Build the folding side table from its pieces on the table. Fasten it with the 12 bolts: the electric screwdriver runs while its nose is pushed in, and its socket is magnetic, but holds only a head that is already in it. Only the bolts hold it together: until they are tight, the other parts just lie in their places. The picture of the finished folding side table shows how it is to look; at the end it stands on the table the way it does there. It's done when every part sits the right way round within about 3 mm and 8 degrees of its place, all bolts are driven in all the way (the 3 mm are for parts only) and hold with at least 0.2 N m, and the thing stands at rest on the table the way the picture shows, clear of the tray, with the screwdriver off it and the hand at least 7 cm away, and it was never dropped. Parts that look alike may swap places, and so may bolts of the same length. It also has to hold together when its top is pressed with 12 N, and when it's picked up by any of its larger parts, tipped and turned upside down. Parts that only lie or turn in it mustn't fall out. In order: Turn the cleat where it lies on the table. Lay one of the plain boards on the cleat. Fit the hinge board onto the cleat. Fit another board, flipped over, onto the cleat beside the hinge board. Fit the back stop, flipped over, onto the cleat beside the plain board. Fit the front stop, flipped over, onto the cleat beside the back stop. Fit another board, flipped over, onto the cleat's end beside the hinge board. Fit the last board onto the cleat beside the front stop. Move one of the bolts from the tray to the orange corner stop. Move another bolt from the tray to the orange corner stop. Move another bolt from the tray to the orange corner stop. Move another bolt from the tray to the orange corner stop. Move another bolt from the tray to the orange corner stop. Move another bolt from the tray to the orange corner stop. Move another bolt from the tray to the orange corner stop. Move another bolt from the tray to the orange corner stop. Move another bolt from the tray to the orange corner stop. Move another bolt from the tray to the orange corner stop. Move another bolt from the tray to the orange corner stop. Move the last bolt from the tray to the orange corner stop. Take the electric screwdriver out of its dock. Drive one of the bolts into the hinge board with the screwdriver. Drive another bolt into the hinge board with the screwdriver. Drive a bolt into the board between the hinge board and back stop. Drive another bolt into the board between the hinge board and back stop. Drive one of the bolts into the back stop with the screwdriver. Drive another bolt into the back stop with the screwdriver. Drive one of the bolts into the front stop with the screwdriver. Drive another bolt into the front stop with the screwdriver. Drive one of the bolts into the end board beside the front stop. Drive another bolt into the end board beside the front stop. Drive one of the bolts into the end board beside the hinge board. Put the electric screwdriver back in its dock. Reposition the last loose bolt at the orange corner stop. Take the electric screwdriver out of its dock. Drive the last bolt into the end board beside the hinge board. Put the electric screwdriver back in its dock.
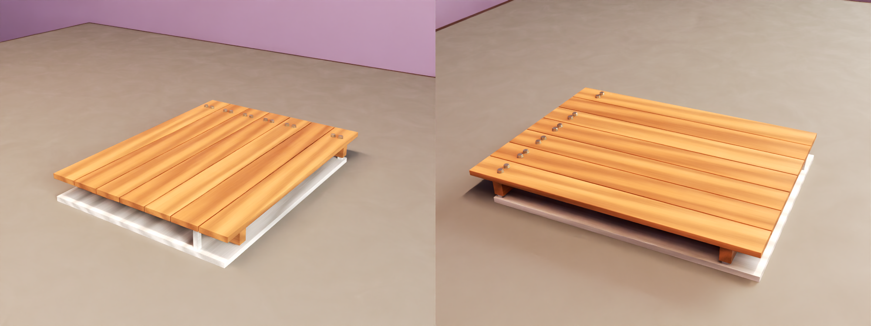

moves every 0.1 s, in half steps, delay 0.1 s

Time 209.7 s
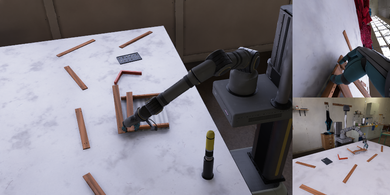C538 R465758524493591541401498487019t513517605i512562606m505537562e561677528

Rt500504499i501494499m500500499
Rt501507498i502492498m500500497
Ri501493498
Rm500500497
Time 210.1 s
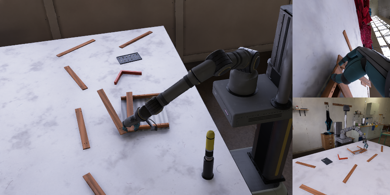C538 R465758524493591541401498487016t513519604i513558605m505537560e561677528

Ri500494499m500500497
hold
Ri501496500m500500498
Rt501504499i501495499m500500498
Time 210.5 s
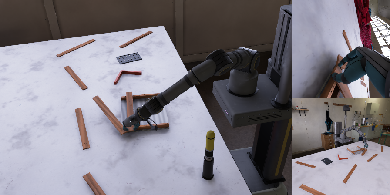C538 R465758524492591541401498487011t513522603i513555604m506537557e561677528

Rt501504500i501495499m500500498
Rm500500498
Rm500500498
hold
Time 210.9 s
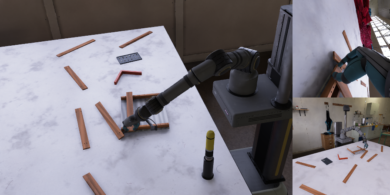C538 R465758524493591541401498487009t513523604i513554605m506537554e561677528

Rt501505499i501494499
Rt500499500i500501500m500500502
Rt500490501i500511501m500499506
Rt500485501i500516501m500499507
Rt500485500i500517500m500500506
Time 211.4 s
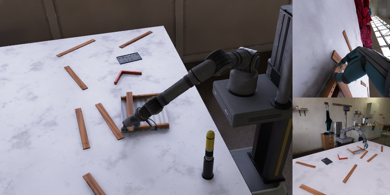C538 R465758524493591541401498487016t512519604i513559605m506536557e561677528

hold
Rt500497500i500503500
hold
Ri500499500
hold
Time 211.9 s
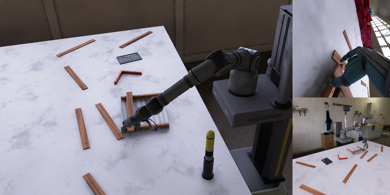C538 R465758524493591541401498487033t512508605i513571605m506537562e561677528

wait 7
R500492500
R500460500
R500428500
R500428502
R500452502
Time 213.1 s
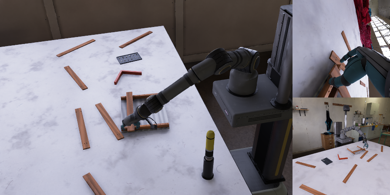C538 R465754524493591541401498487033t512508605i513571605m506537562e561674529

hold
hold
hold
hold
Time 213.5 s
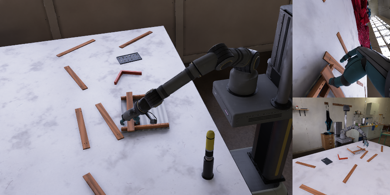C538 R465748524493591541401498487033t512508605i513571605m506537562e562671530

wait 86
R500498502
R500492502
R500484502
R500480502e502482498
R500484502
hold
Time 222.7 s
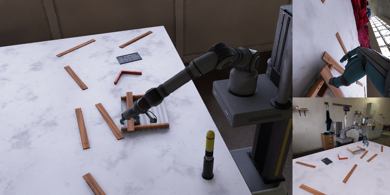C538 R465746524493591541401498487033t512508605i513571605m506537562e563669530

hold
hold
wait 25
B500499500
B501495500
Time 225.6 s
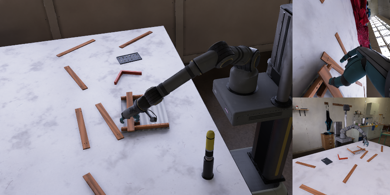C538 R465746524493591541401498487033t512508605i513571605m506537562e563669530

B502489500
B504481500
B506473500
B508465500
